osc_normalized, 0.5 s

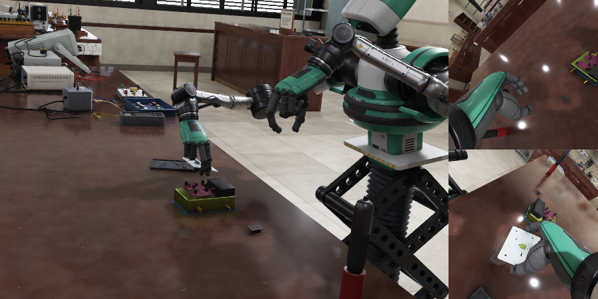R 558 -147 51, -4 -4 -100, -6 100 -4, 78, tips 15 0 124, 23 98 126, 7 89 125, -10 42 57, -21 42 52. L 520 297 279, 0 0 -100, -100 0 0, 31, tips 15 -24 124, 24 -69 125, 6 -70 125, -10 -41 66, -21 -39 60. Base. Camera 1100 1374 540, -36 -89 -26, -93 36 8

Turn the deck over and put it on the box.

[0.001, -0.003, -0.108, 0.000, 0.000, 0.000, -0.32, 0.006, -0.001, 0.000, 0.000, 0.000, 0.000, 0.000, 0.000, 0.000, 0.000, 0.000, 0.000, 0.000, 0.000, 0.000, 0.000, 0.000, 0.000, 0.000, 0.000, 0.000, 0.36, 0.000, 0.000, 0.000, 0.000, 0.000, 0.000, 0.000, 0.000, 0.000, 0.000, 0.000, 0.000, 0.000, 0.000, 0.000, 0.000, 0.000, 0.000]
